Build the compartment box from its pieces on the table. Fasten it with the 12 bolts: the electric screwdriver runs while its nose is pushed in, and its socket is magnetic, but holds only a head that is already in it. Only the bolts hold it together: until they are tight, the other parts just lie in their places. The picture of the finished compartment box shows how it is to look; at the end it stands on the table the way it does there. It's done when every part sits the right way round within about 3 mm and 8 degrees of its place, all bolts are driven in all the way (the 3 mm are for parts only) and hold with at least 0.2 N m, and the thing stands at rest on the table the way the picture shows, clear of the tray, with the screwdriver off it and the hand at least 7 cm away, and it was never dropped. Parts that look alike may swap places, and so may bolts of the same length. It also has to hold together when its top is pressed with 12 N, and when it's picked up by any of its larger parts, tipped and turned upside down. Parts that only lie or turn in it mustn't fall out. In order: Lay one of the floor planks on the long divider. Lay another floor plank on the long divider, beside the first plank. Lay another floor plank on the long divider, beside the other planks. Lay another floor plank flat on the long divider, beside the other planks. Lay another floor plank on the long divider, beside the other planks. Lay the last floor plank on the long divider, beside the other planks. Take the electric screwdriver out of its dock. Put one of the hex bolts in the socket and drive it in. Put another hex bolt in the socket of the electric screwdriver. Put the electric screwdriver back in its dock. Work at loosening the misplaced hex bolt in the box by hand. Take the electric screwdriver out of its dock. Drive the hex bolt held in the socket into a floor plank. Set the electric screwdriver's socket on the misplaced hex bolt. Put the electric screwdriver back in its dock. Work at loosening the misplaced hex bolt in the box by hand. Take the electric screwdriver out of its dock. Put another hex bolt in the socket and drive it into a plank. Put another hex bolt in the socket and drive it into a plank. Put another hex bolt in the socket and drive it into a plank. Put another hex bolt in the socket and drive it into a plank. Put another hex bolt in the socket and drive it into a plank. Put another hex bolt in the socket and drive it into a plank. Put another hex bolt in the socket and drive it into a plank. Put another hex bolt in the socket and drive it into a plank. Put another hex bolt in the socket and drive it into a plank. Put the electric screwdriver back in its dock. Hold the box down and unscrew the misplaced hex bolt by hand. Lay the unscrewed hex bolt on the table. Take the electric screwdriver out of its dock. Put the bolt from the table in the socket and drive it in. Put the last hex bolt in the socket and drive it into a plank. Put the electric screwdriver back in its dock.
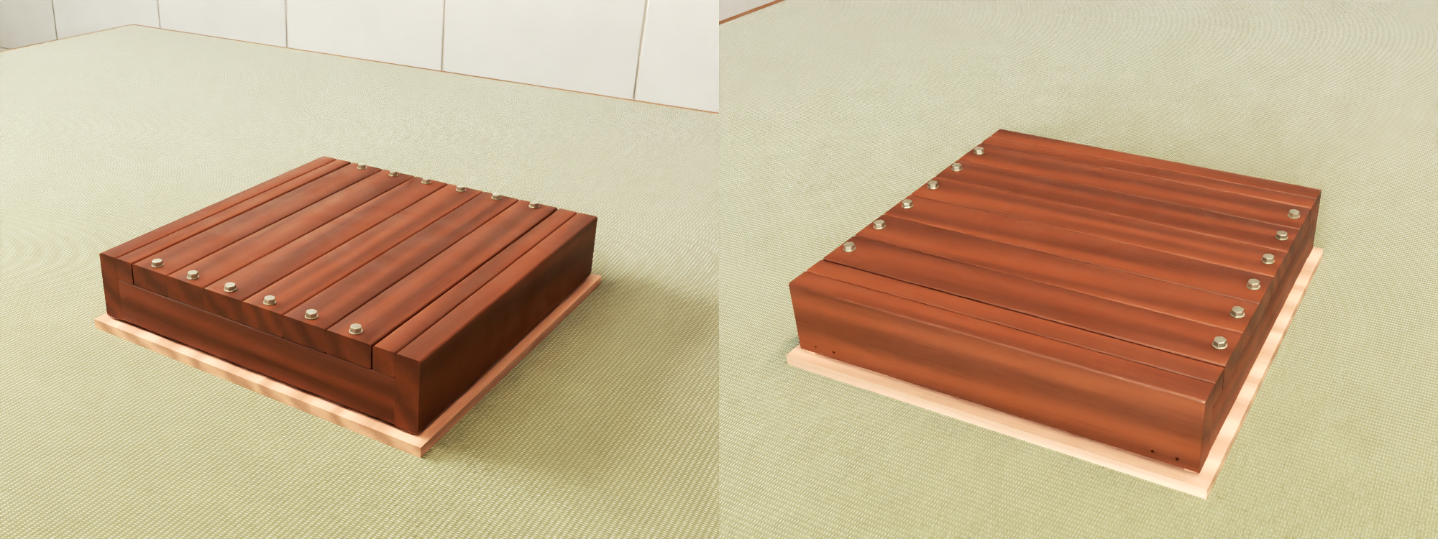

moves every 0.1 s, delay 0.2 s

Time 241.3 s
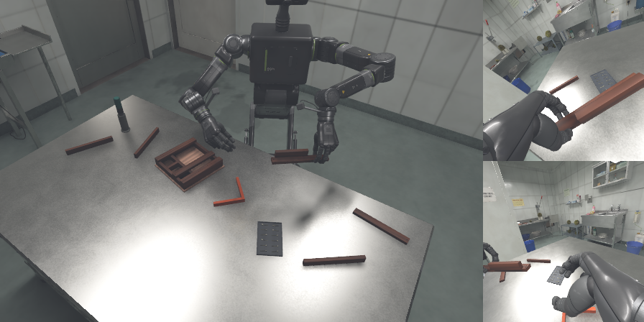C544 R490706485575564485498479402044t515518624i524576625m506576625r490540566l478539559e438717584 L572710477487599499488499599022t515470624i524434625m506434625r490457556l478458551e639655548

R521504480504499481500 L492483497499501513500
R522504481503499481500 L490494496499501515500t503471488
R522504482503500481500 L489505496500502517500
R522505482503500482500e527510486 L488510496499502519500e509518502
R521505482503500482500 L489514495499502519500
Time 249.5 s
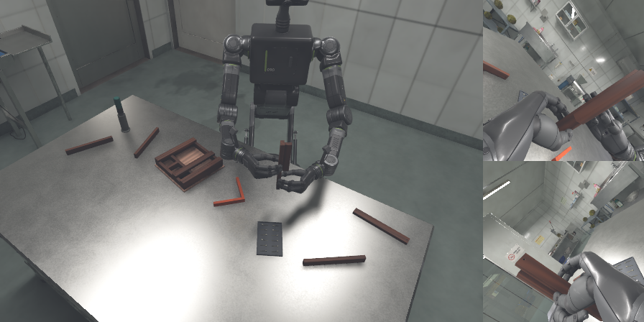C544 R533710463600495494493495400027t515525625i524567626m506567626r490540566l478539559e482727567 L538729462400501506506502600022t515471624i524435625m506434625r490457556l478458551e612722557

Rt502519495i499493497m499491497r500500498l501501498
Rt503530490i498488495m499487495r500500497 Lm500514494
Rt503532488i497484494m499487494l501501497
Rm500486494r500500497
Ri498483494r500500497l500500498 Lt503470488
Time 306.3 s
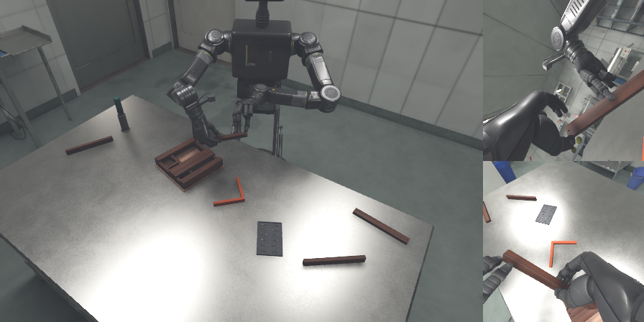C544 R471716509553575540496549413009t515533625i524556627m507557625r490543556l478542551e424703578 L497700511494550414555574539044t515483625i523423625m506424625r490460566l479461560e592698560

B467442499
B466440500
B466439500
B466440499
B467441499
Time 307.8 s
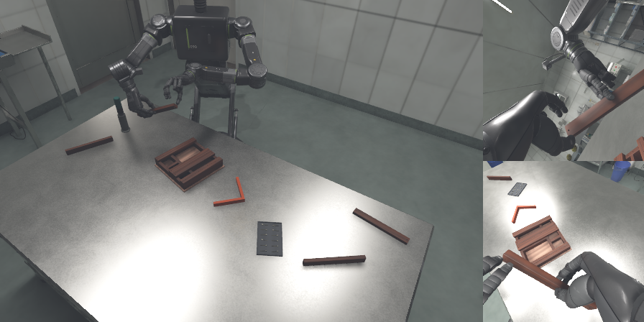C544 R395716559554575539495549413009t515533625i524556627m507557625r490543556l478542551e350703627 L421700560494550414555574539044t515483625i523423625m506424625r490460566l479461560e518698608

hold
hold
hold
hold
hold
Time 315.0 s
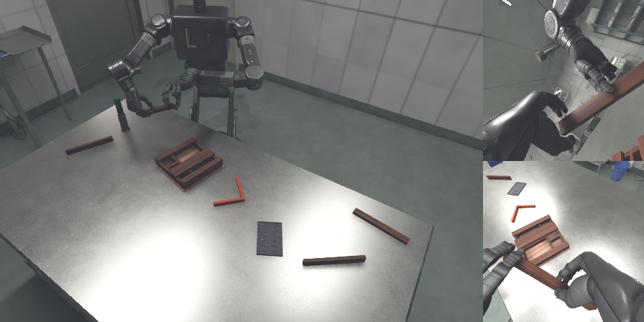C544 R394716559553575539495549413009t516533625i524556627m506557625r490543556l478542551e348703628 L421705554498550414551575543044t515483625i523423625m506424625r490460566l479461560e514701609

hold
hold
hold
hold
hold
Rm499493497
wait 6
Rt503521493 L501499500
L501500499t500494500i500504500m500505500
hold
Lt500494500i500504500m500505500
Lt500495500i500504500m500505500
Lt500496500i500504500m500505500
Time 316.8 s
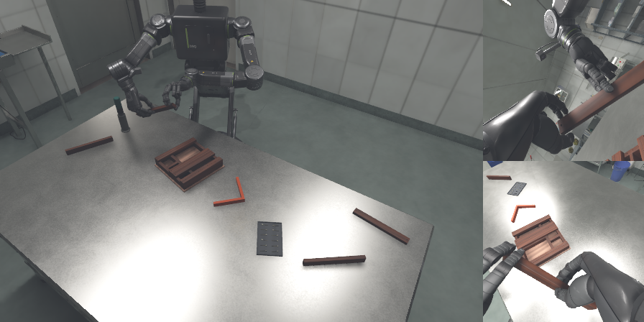C544 R394716559553575539495549413009t515533625i524556627m506557625r490543556l478542551e348703628 L421705553498550414551575543035t515478625i523427625m506428625r490460566l479461560e514701609

Lt500496500i500504500m500505500
Lt500495500i500504500m500505500
Lt500500499i500504501m501500500
Lt500500499i500504500m500500499
Lt500498499i501500500m500502499
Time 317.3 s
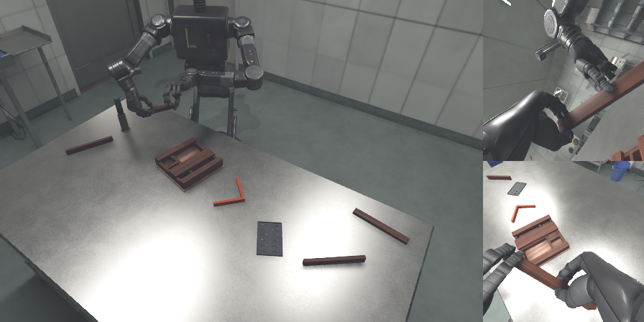C544 R394716559553575539495549413009t515533625i524556627m506557625r490543556l478542551e348703628 L421705554498550414551575543025t515474625i523433625m506434626r490460566l479461560e514701609

Lt501487497i500504498m500507498r500500499l500500499
Lt502476493i499509497m500512496r500500497l500500497
Lt503467488i498515495m499516493l501500497
Lr500500497
Lr500500497l501499497
Lt504470488
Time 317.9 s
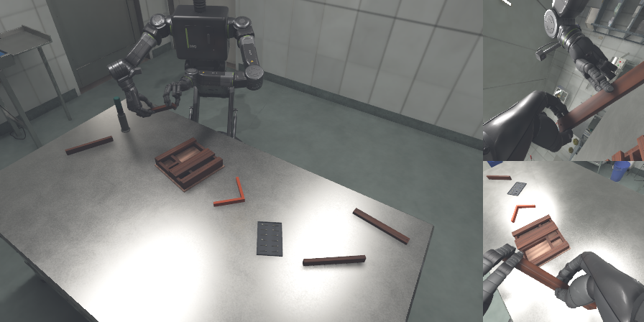C544 R394716559553575539495549413009t515533625i524556627m506557625r490543556l478542551e348703628 L421705553498550414551575543022t515472624i524435625m507435625r490460564l479461557e514701609

Lr500500497l500500498
Lr500500497l500500498
Ll500500498
Lr500499498l500499498
Lr500499498
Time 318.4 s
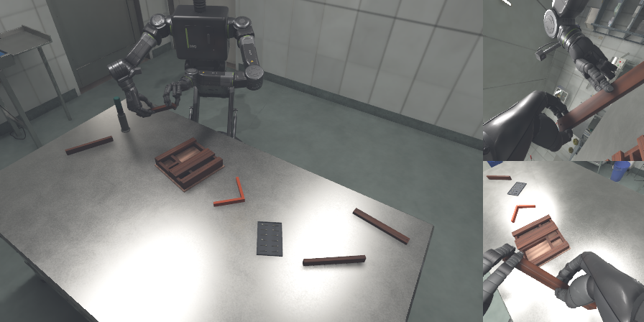C544 R394716559553575539495549413009t515533625i524556627m506557625r490543556l478542551e348703628 L421705553498550414551575543022t515471624i524435625m506435625r490460559l479461554e514701609

hold
Lr500499499l500499499
hold
Lr499499499
Lr499499499l500499500
Lm499517493r500499499
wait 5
Li497515495
hold
Rt503516495i498490496m499494497
Rt501505499i500497499m500498499
Rt500499500i500501500m500501500
Rt500499500m500501500
Rt500499500i499502500m500502500
Rt500498500i499502500m500502500
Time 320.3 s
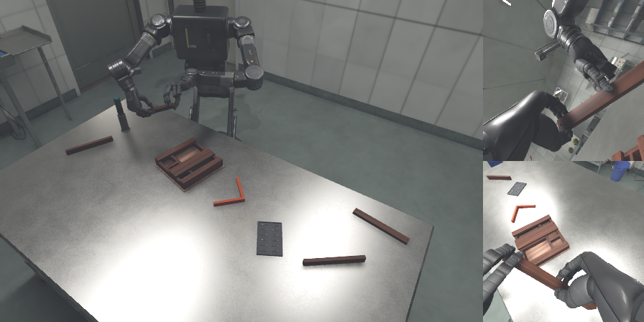C544 R394716559553575539495549413012t515532625i524558627m506558626r490543556l478542551e348703628 L421705554498550414551575543022t515471624i523435625m506435625r490457556l479458551e514701609

Rt500495499i500506499m500505499r500499501l500499501
Rt500491499i500512499m500510500r500499502l500500503
Rt500490499i500513499m500512500r500498506l500499503
Rt500495500m500508500r500499504l501498506
Ri500503500r500499507
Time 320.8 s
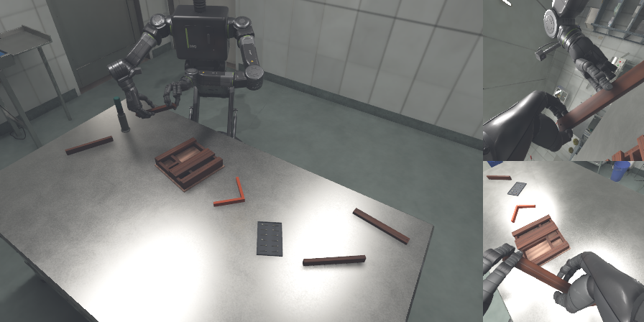C544 R394716559553575539495549413028t515525624i524567626m506567625r490542557l478541553e348703628 L421705553498550414551575543022t515471624i523435625m506435625r490457556l479458551e514701609

Rr500499505l500500503
R500498501r500499503l500500502
R497493498r500500501
R493487495r500500501 L500498502
R489483494498500501500 L501497504
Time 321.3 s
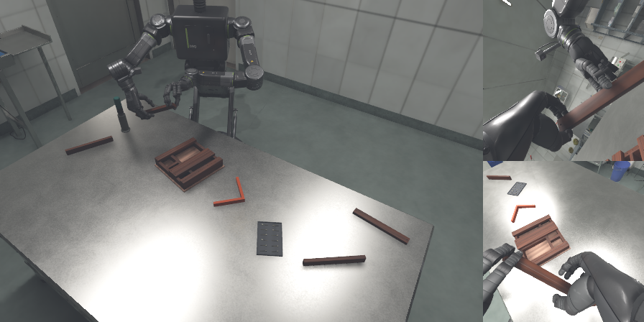C544 R394716559553575539495549413037t515521624i524573626m506573625r490540565l479539559e348703628 L421705553498550414551575543022t515471624i523435625m506435625r490457556l479458551e514701609

R487482497496499502500 L501496505m500517492
R486483501494498504500 L504497504500498502500
R485485505492497506500 L506499503502496503500
R484488509489497507500 L511503500504494505500t503470489e500503501
R485490513487496508500 L515505497505492506500
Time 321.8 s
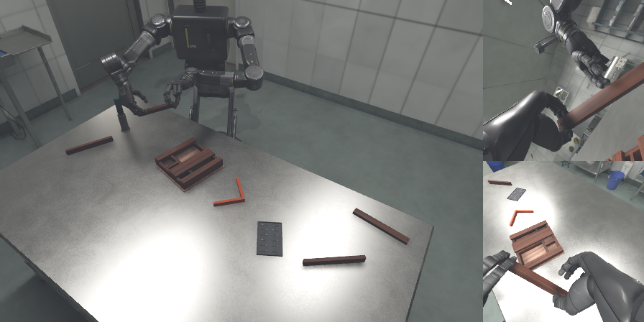C544 R388709557551578536495545411037t515521624i524573626m506573625r490540566l479539559e346698627 L421704555499550414550575543022t515471624i523435625m507435625r490457556l479458551e514701610

R485491516486496509500 L520509493507489508500
R485492516485496509500 L523511491508487509500i499514496
R485493516485496509500 L524512489509486509500m499516493
R484494517485495509500 L524513488509486510500t504469488e500507504
R485494517486495509500 L523512488509487510500
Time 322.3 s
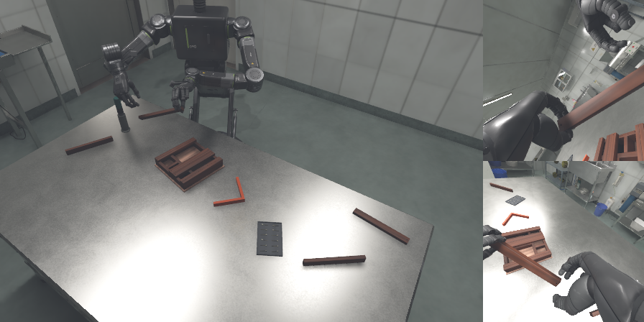C544 R378705563535592517497519402037t515521624i524573626m506573625r490540566l479539559e337700635 L431709552507561421530574560022t515472624i524435625m507435625r490457556l479458551e514705611

R485494518486495509500 L524511488509486510500m498516493
R486494518485496509500 L524512489509486510500
R486494518485496509500 L524513489509486510500
R486494518486496509500 L523513489509486509500
R486495517486495509500 L524514488509486509500
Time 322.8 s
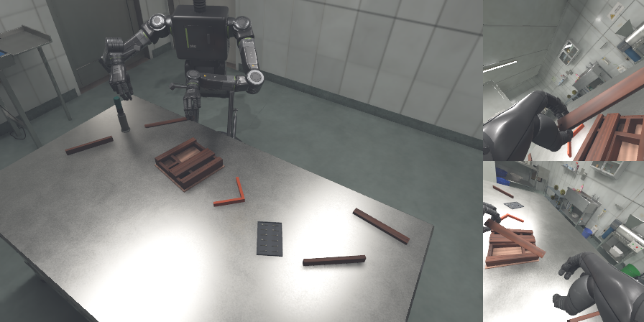C544 R369702570519598493504492400037t515521624i524573626m506573625r490540566l479539559e325702649 L443717546512574434501566575022t515472624i524435625m506435625r490457556l479458551e514709614

R487495514488496508500 L524514489509486510500e499504502
R490496512490497507500 L524515489509486510500
R494497509493498505500 L524514489509487510500
R496498506495498503500 L524513488509487510500
R498498503497499501500 L524512488508486509500
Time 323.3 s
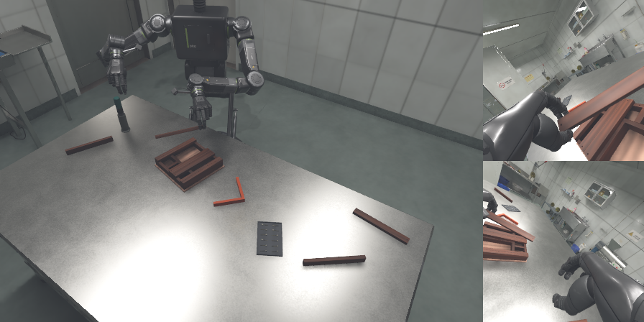C544 R362700576507596474512473404037t515521624i524573626m506573625r490540566l479539559e317701666 L454725541513585449474552581022t515472624i524435625m506435625r490457556l479458551e513712615

L524512489509486509500
L525513489509486510500i498514495
L525512489508487509500e500498498
L522514490507488508500
L518515492506491507500
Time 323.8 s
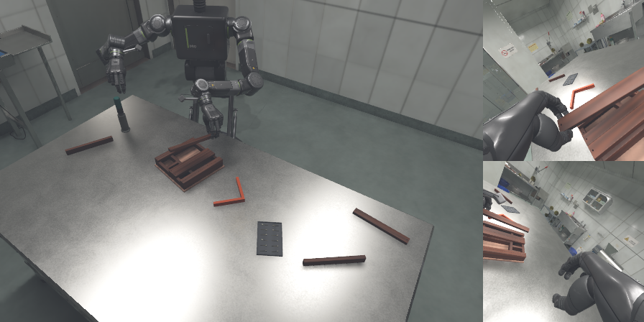C544 R360700577505595469515469406037t515521624i524573626m506573625r490540566l479539559e315701670 L466733535508594467447532578022t515472624i524435625m506435625r490457556l479458551e512714616

L513518495504494505500
L509520498502496503500
L505519500501498501500
L502516500
L500512500
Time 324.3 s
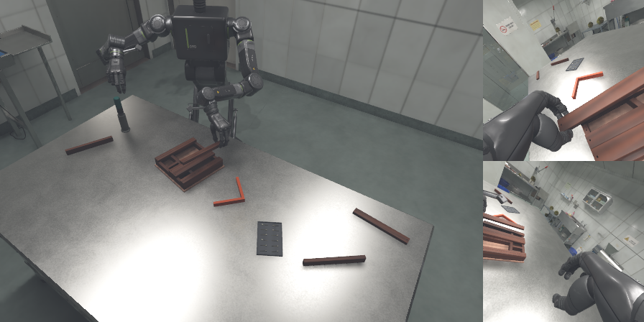C544 R360700577505595469515469406037t515521624i524573626m506573625r490540566l479539559e315701670 L475743532501597477432518571022t515472624i524436625m506435625r490457556l479458551e511715616

L500508501
L500503501t505469488
hold
hold
hold
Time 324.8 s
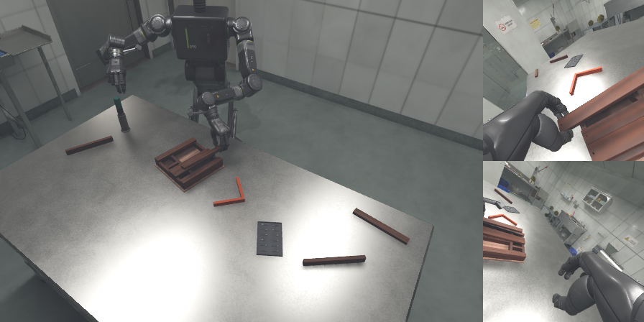C544 R360700577505595469515469406037t515521624i524573626m506573625r490540566l479539559e315701670 L474748532502597477432518571022t515472624i524436625m506436625r490457556l479458551e510717617

Lt503469488
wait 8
L501499501
hold
Lm499515494
hold
Lt503469488
hold
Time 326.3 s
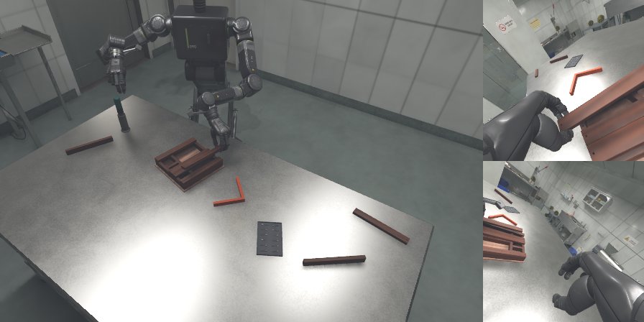C544 R360700577505595469515469406037t515521624i524573626m506573625r490540566l479539559e315701670 L474748532502597477432518571022t516472624i524436625m506436625r490457556l479458551e510717617

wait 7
Lt502469488
hold
hold
Lt503469488
Lm500515493
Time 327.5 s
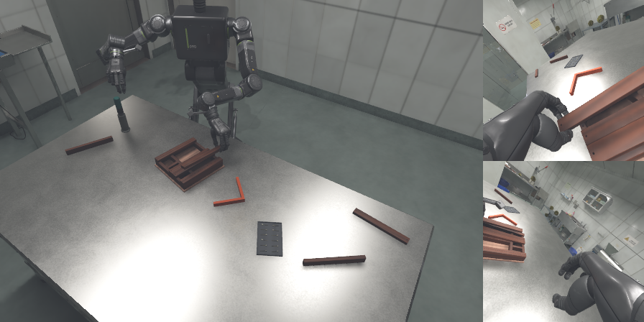C544 R360700577505595469515469406037t515521624i524573626m506573625r490540566l479539559e315701670 L474748532502597477432518571022t515472624i524436625m506436625r490457556l479458551e510717617

hold
hold
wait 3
Lt504469488
hold
hold
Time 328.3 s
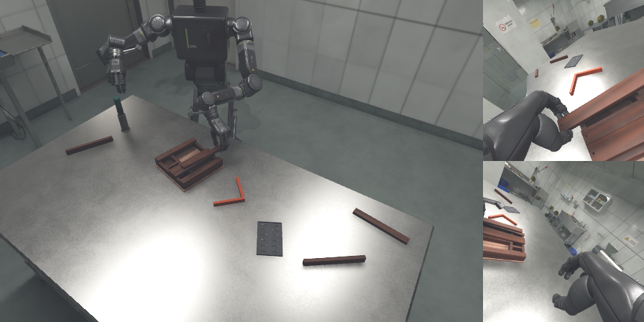C544 R360700577505595469515469406037t515521624i524573626m506573625r490540566l479539559e315701670 L474748532502597477432518571022t515472624i524436625m506436625r490457556l479458551e510717617

hold
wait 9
Li497514495
Lm499515494
hold
hold
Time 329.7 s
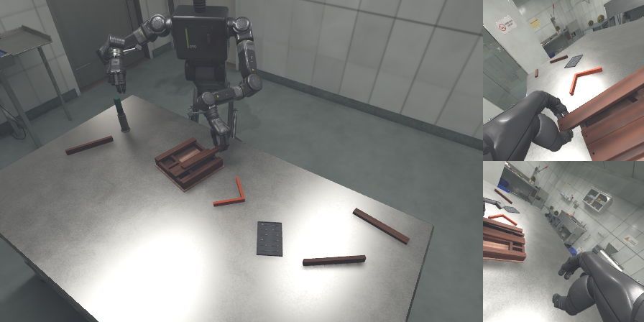C544 R360700577505595469515469406037t515521624i524573626m506573625r490540566l479539559e315701670 L474748532502597477432518571022t515472624i523436625m506436625r490457556l479458551e510717617

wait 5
Li499514495
Lt503469488
hold
hold
hold
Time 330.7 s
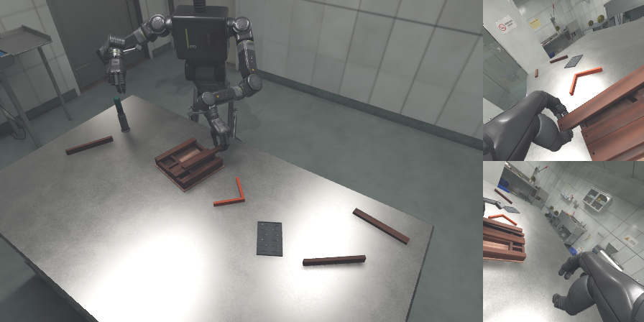C544 R360700577505595469515469406037t515521624i524573626m506573625r490540566l479539559e315701670 L474748532502597477432518571022t515472624i523435625m506436625r490457556l479458551e510717617

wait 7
L501500501500500501500
L502505501499500502500
L504509502499501502500
L505510502500502502500
L504508501
L503506501
L502505501
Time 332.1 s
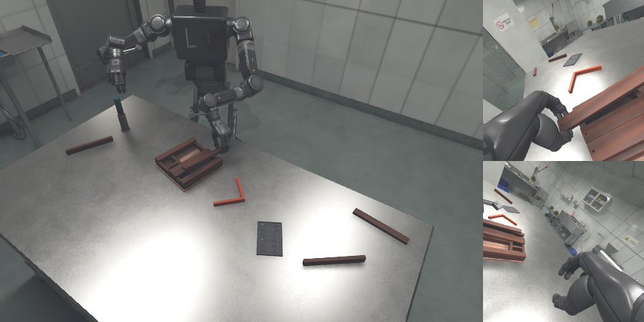C544 R360700577505595469515469406037t515521624i524573626m506573625r490540566l479539559e315701670 L475752532499597477433517572022t515472624i523435625m506436625r490457556l479458551e512718619

L501503501
L500501502500500501500
L500500501502500503500e502497499
L501500500504500504500
L503501499506501505500
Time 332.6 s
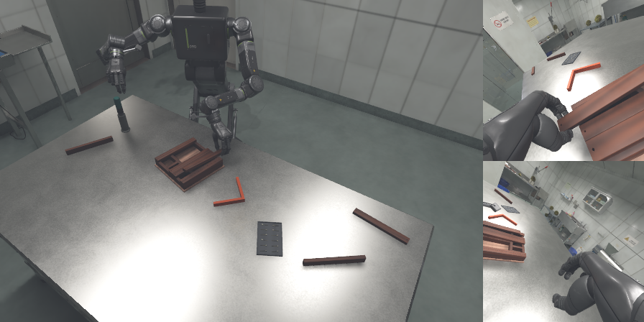C544 R360700577505595469515469406037t515521624i524573626m506573625r490540566l479539559e315701670 L476754532498597477433516573022t515472624i523435625m506436625r490457556l479458551e512719620

L503502500507501506500
L503501499506501506500
L501501499506501504500t502469488
L501501499505500501500
L500501500504500498500
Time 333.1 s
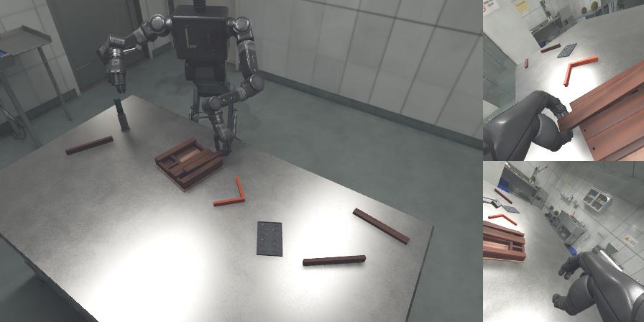C544 R360700577505595469515469406037t515521624i524573626m506573625r490540566l479539559e315701670 L476756532490599487433503574022t515472624i523435625m506436625r490457556l479458551e513718619

L500501500503500497500t503469488
L500500500503500497500
hold
L501499501t502479494i499509497m500510496
Lt500495499i500502499m500503499
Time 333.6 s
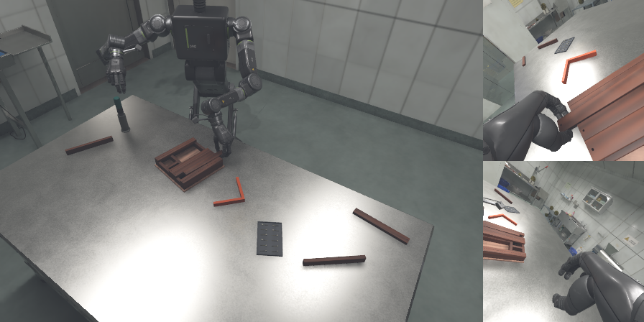C544 R360700577505595469515469406037t515521624i524573626m506573625r490540566l479539559e315701670 L476757532492599494433499574022t514472624i523436625m506436625r490457556l479458551e510715617

Lt500501500i500499500m500499500
Lt500501500i500499500
Lt500501500i500498500m500498500
Lt500501500i500498500m500498500
Lt500506499i500494500m500494500r500501502l500501501
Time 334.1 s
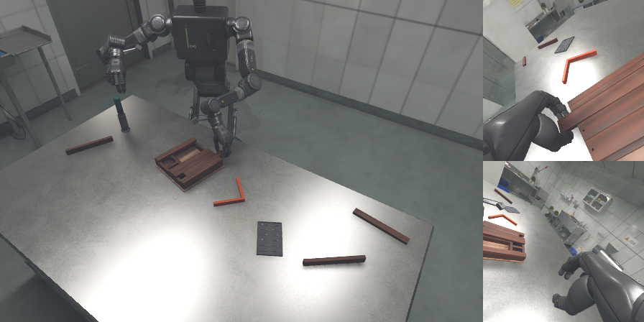C544 R360700577505595469515469406037t515521624i524573626m506573625r490540566l479539559e315701670 L476757532492600495433499574025t514474625i523434625m506434625r490457556l479458551e509715616

Lt500504499i500495500m500495500r500503503l500500503
Li500498500m500497500r500502506l500501504
Lt501500500r500501504l501503504
Li501500500r500500503l501502505
Lr500500502l500501504
Lt500499500r500500502l500500502
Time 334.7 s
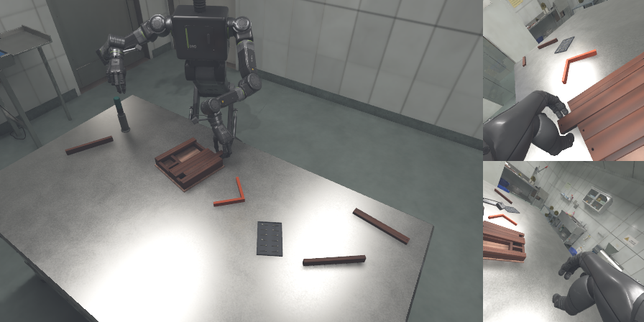C544 R360700577505595469515469406037t515521624i524573626m506573625r490540566l479539559e315701670 L476757532492600495433499574036t515479624i523429625m506428625r490460561l479460555e509715616

Lr500500502l500500501
Lr500500502l500500501
Lr500500502
hold
L504499504
L510499509
L515499514
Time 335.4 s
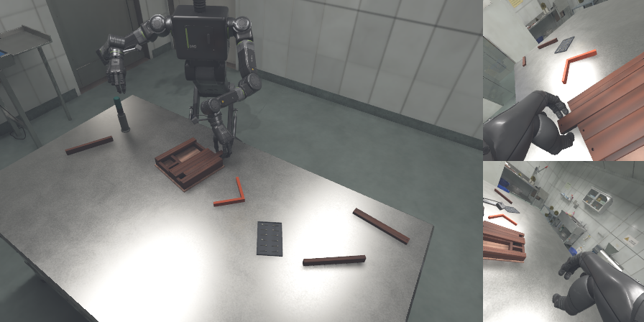C544 R360700577505595469515469406037t515521624i524573626m506573625r490540566l479539559e315701670 L476757532492600495433499574035t515478624i524428625m506428625r490460566l479461560e509715616

L517498517
L514500517499500501500
L508501515496499504500
L502502513494499506500
L497502510493499507500
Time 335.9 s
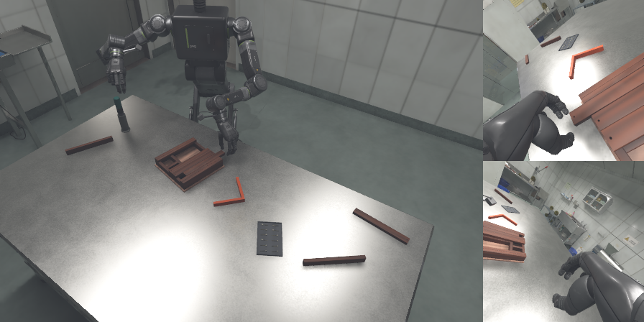C544 R360700577505595469515469406037t515521624i524573626m506573625r490540566l479539559e315701670 L482757538492599494433499574035t515478624i524428625m506428625r490460566l479461560e518719621

L493502505494499506500
L491501500496499503500e498502501
L490500496498500501500
L490500493
L490500492
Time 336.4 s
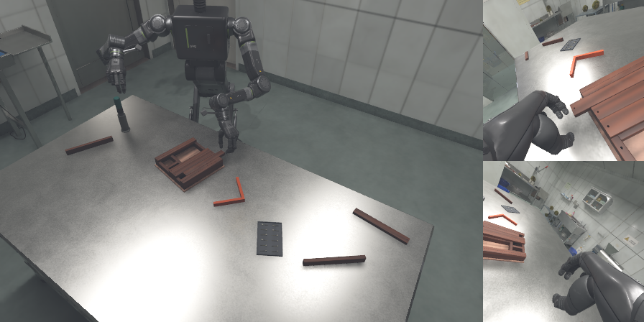C544 R360700577505595469515469406037t515521624i524573626m506573625r490540566l479539559e315701670 L480758542483597484432500573035t515478624i524428625m506428625r490460566l479461560e522724626

L491499493
L491499494
L493499494
L494499495
L496499497
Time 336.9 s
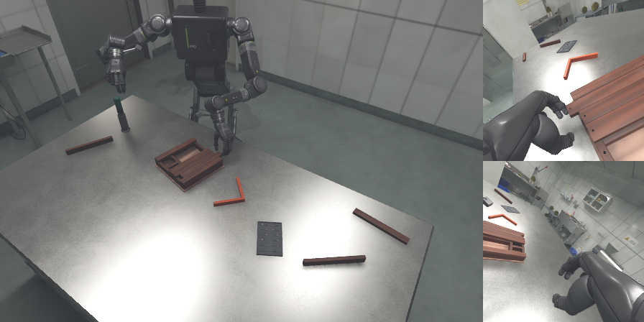C544 R360700577505595469515469406037t515521624i524573626m506573625r490540566l479539559e315701670 L474759537483597483432500573035t515478624i524428625m506428625r490460566l479461560e516722623

L496499498
L497499498
L498499498
L499499498
hold
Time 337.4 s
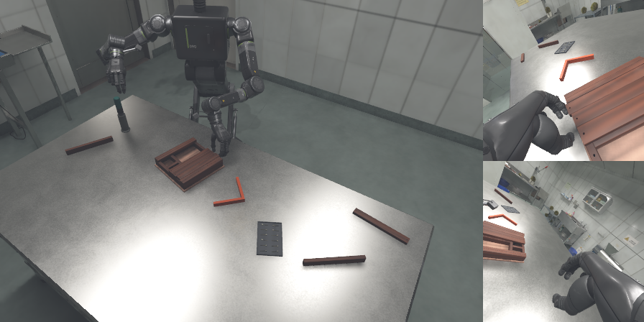C544 R360700577505595469515469406037t515521624i524573626m506573625r490540566l479539559e315701670 L471759535483597483432500573035t515478624i524428625m506428625r490460566l479461560e513721622

L500498500
hold
hold
hold
hold
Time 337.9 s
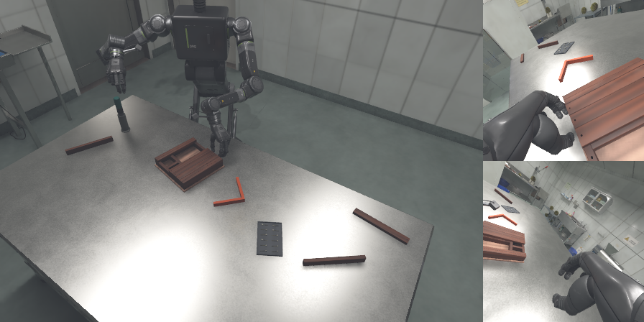C544 R360700577505595469515469406037t515521624i524573626m506573625r490540566l479539559e315701670 L471758534483597483432501573035t515478624i524428625m506428625r490460566l479461560e512721621

L503498503
L505496505
L507486506
L507475504
L505464502
L502460502e505486491
L501465502
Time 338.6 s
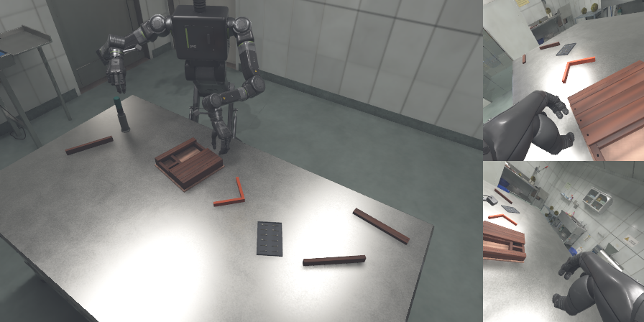C544 R360700577505595469515469406037t515521624i524573626m506573625r490540566l479539559e315701670 L473753536483597483432501573035t515478624i524428625m506428625r490460566l479461560e515721621

L502474502
L501486501
L501494501
hold
hold
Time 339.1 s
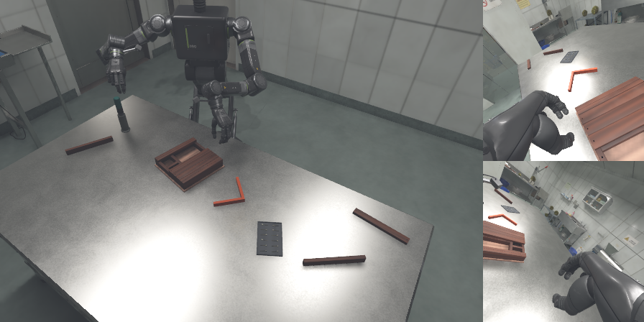C544 R360700577505595469515469406037t515521624i524573626m506573625r490540566l479539559e315701670 L473739537483597483432501573035t515478624i524428625m506428625r490460566l479461560e516715618

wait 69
R496499501501500501500t500504500i500496499m500496500 L503496502499501500500
R485499500502499501500t500505499m500499500 L507490506499504499500
R473499498503498501500t501511498i500494499m500496499r500500497l500500498 L512485510498508498500
R464499496504498501500t501516496i499492499m500493498 L515481513497511497500
R457500495506498501500t501514496i499492498m500493498r500500497l501500497 L518479516497513496500
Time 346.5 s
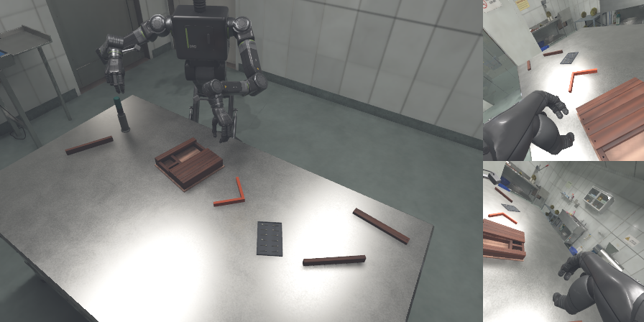C544 R357700577505596471515470406031t515524624i524569625m506570625r490540566l479539559e314699671 L474737537483597483434502575035t515478624i524428625m506428625r490460566l479461560e518715618

R453499495506498501500t499493502i500503501m500501501r500500502l500500502 L521477517496515495500
R450499495506497501500r500500502l500500502 L524477519496517495500
R450498495506497502500r500500502 L524478519496517495500e541489516
R449498495507497502500r500500501l500500501 L525478519496517495500
R450499496507498502500t500498500 L525477518496517495500
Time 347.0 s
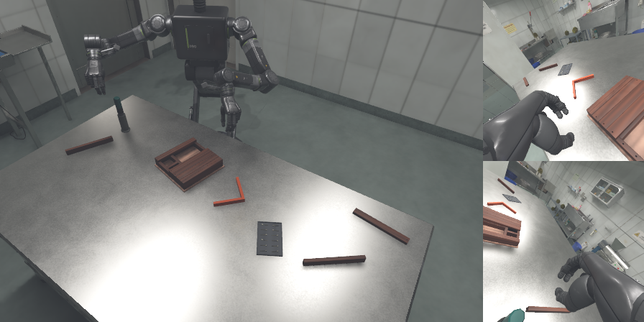C544 R335700574504598480520480404022t515530624i523567625m506567625r490540565l479539559e312694674 L483726545486597480454511588035t515478624i524428625m506428625r490460566l479461560e533714624

R449500497507498502500 L525477518496517495500
R449500496506497502500 L524478518496517495500
R453501496506497502500 L524479518496517495500
R460501496505498502500 L524478518496517495500
R468501496504499502500 L524477518495517495500
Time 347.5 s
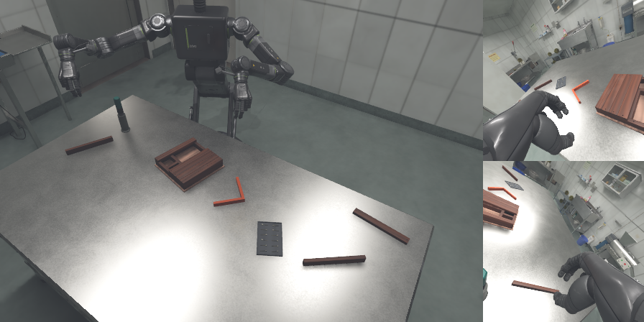C544 R308701572503600492525492404028t515525624i523568625m506568625r490540566l479539560e313690665 L495715554489597477484521596035t515478624i524428625m506428625r490460566l479461560e553706634

R477500498503499502500 L524478518496517495500
R487499500 L523479517496515495500
R494498501501500501500 L520482515497513496500
L515486511498511497500
L511490507498508498500
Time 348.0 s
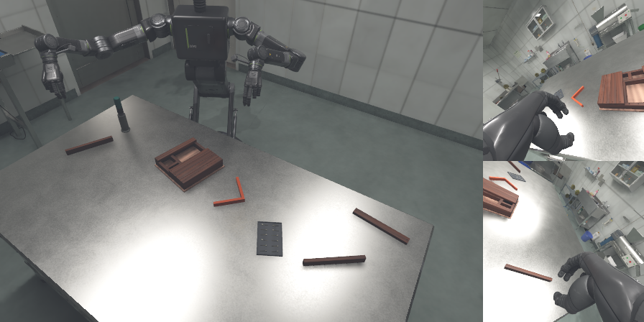C544 R292702570501600499528499404028t515525624i523568625m506568625r490540566l479539560e316684656 L507704563492596472515529595035t515478624i524428625m506428625r490460566l479461560e569695649

L507493504499505499500
hold
hold
hold
L501499501
